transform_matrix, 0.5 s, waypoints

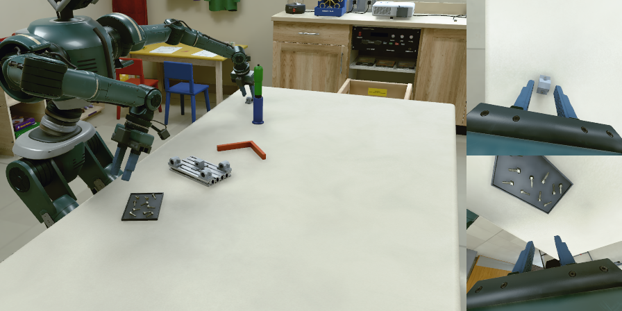R 336 -248 124, -18 -46 -87, 93 -37 0, 40. L 308 808 42, 9 40 -91, 98 -22 0, 40. Base. Camera 1052 -1245 682, -34 85 -39, 93 37 -1
right matrix: 0.319 0.930 -0.184 0.336 0.807 -0.368 -0.462 -0.248 -0.497 -0.001 -0.868 0.124; gripper: 0.040
left matrix: 0.202 0.975 0.091 0.308 0.890 -0.221 0.398 0.808 0.408 0.001 -0.913 0.042; gripper: 0.040
base: 0.000 0.000 0.000

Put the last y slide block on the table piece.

right matrix: 0.318 0.930 -0.184 0.336 0.808 -0.368 -0.460 -0.248 -0.496 -0.002 -0.869 0.124
left matrix: 0.203 0.975 0.091 0.309 0.890 -0.223 0.399 0.818 0.409 0.000 -0.913 0.018
